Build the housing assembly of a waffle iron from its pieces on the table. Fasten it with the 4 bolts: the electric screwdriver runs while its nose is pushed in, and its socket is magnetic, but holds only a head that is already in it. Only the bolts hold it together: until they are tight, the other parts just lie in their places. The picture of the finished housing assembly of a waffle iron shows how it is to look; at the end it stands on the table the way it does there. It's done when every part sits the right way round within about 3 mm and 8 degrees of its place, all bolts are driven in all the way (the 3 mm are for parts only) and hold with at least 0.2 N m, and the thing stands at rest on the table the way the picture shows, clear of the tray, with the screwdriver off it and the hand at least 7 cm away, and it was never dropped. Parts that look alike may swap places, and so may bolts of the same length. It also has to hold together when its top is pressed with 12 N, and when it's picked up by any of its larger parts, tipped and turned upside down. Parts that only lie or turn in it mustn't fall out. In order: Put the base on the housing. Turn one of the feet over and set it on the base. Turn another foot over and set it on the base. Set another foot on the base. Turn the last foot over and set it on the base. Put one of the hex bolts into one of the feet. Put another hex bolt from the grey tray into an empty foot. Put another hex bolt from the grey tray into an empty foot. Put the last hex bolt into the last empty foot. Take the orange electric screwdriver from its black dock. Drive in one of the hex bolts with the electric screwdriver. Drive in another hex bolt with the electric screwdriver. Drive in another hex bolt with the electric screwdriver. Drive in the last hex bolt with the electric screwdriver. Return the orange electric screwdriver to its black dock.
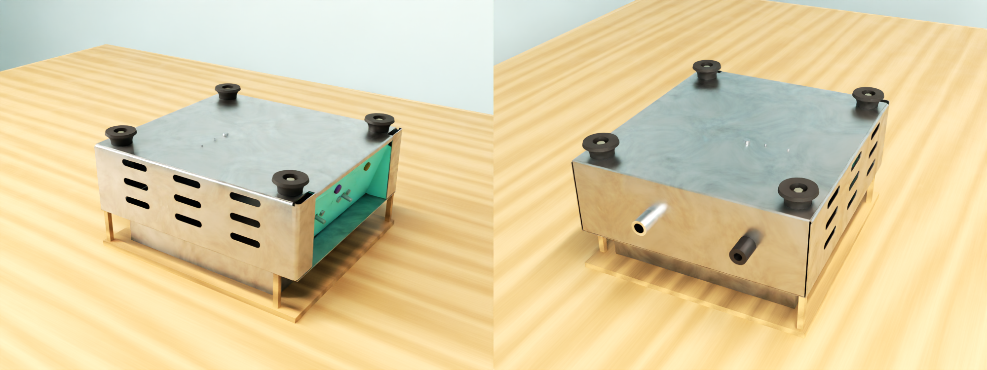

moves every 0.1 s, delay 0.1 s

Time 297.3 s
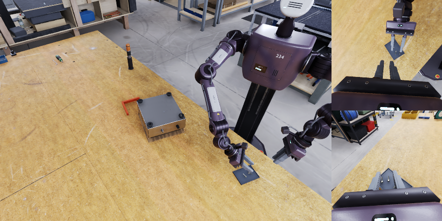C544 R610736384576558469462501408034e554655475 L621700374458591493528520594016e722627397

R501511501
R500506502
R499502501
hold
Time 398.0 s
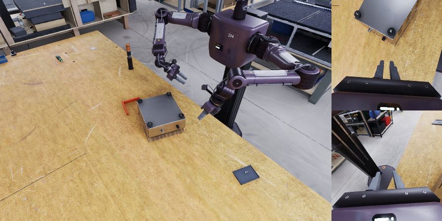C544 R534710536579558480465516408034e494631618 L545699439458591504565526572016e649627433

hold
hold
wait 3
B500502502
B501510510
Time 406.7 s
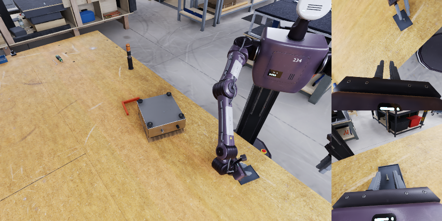C544 R605740385579558522527501404034e570652442 L663699361461591483520526594016e756627409

R499500502500499500508
R500501502499498500497
R501501502499497500500
R500501502500497500500e510508498
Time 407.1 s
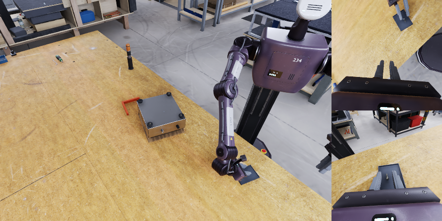C544 R605741385578558524530500404032e572654442 L663699361461591483520526594016e756627409

R500502502500497500500
R500502503500497500497
R500501503500497500500e510510500
R499502502500498500497
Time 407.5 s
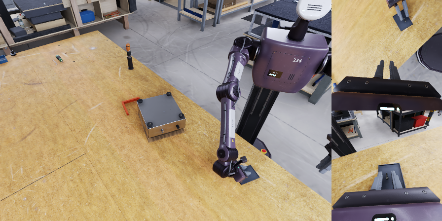C544 R605742385577558528534501406025e575656441 L663699361461591483520526594016e756627409

R500504502500498500500
R501505503500499499497
R500503503e504509502
R500502503499500500500
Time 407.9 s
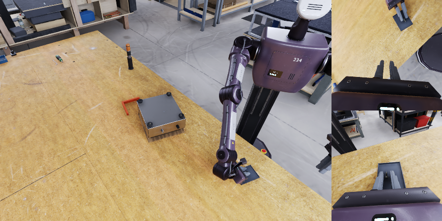C544 R605744385576557530536500407019e578660441 L663699361461591483520526594016e755627408

hold
R500501503
hold
R501501503500500500503
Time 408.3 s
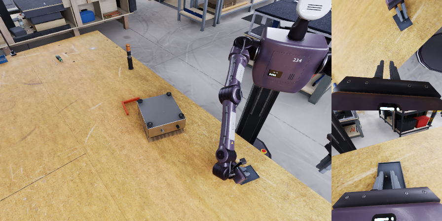C544 R605744385576557529536500407019e578661441 L663699361461591483520526594016e755627408

R501501503500500500497
hold
hold
R500501504500500501497
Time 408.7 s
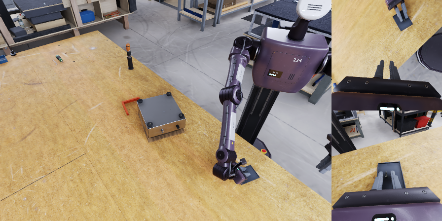C544 R605744385577557530536500407020e579662442 L663699361461591483520526594016e755627408

R500501504500500501497
R500501503500501501497
hold
R500501504500500500500
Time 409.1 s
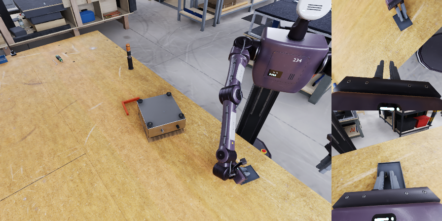C544 R605744385576558529536500407013e578661441 L663699361461591483520526594016e755627408

R500501504500500500497
hold
R500501503500500501497
hold
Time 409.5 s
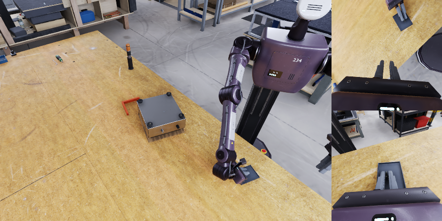C544 R605744385577557530536500407009e578661442 L663699361461591483520526594016e755627408

hold
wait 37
R500500503499500500497
R500498503
R500494503500501501504
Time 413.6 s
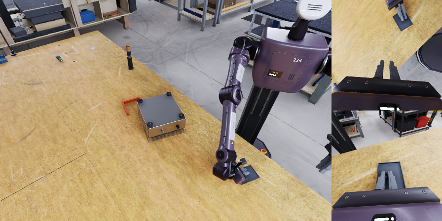C544 R605744385576557529536500407008e578660441 L663699361461591483520526594016e755627408

R500488502502502502500
R499482501504504503500
R497478502508508505500
R495476502512512508500
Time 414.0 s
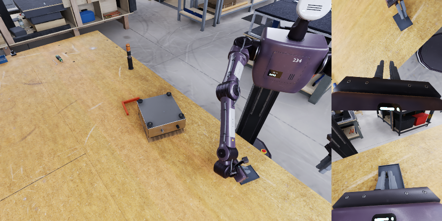C544 R605739385576559528531506405008e574654441 L663699361461591483520526594016e755627409

R493475502516517511500
R491475502519521513500
R490477502520523514500
R490479502521524513500
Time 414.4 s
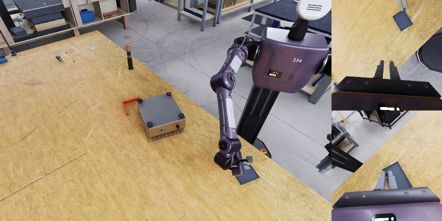C544 R601727385571567523495537407008e563638443 L663699361461591483520526594016e756627409

R489480502520524513500
R488481502519525513500
R487481502519526512500
R486482502519526511500
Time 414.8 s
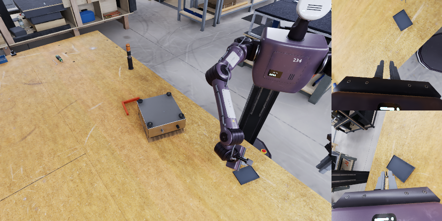C544 R596719385565574517452557433008e558632447 L663699361461591483520526594016e756627409

R485484502518527511500
R485485502517528511500
R485487503517528510500
R484488502516529509500
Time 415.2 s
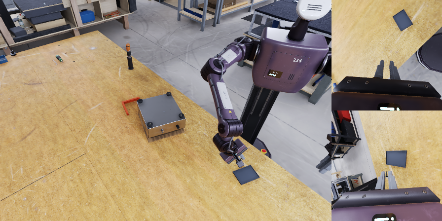C544 R590713385559580512425559471008e553630450 L663699361461591483520526594016e756627409

R483489502515529509500
R482490502515530509500e494493506
R482491501514530508500
R481491501513531507500e495491507
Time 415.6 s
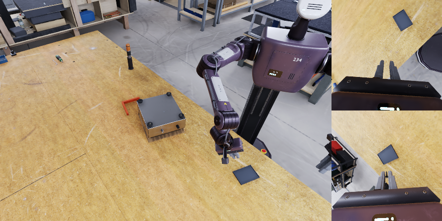C544 R581708385550586505416547528008e548627456 L663698361461591483520526594016e755626408

R481493502513531507500 Le498504498
R481492502512532507500e495494508
R482493503511532506500
R482492502511532505500e495497507
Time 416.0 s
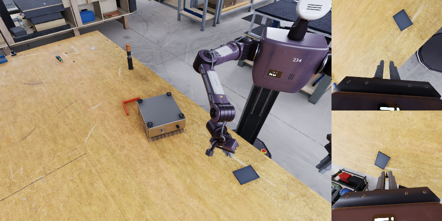C544 R573705385543590499434532568008e545625459 L663699361461591483520526594016e756628408

R483494502510533504500 Le497496498
R483495502509533504500e495497506
R483495502509533504500 Le497498498
R483497501508534503500e496499506
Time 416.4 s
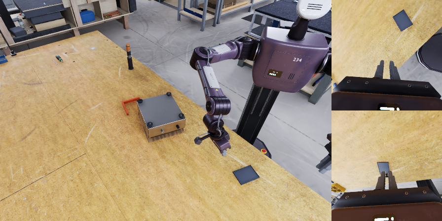C544 R564702385534594492481515597008e541624465 L663698361461591483520527594016e755626409

R484498502507534503500 Le498503498
R484495501506534503500
R485498502505534501500
R485498502504534501500
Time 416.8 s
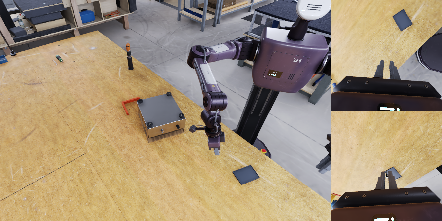C544 R558701385525596486527506596008e539624468 L663699362462591483520526594016e755627409

R486499502504535501500
R487498501503535500500e497502506
R487499502502535499500
R489498502501534499500
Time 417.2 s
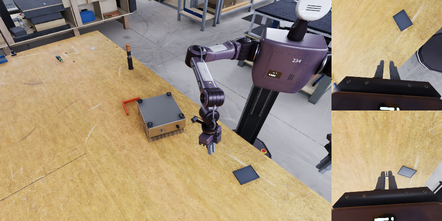C544 R551701386515597479577502564008e535626474 L663699361461591483520526594016e756628409

R489499501500534498500
R490500501499534498500
R492500501499530498500
R495499500499525498500e500501500
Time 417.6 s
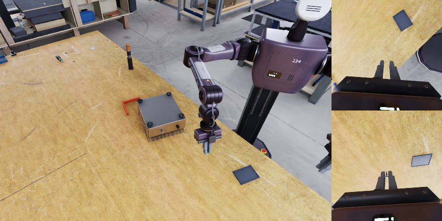C544 R546701386505596473598500518008e534629477 L663699362462591483520526594016e756628409

R497499500499519498500
R498499501499512499500
R499500502500506500500
hold
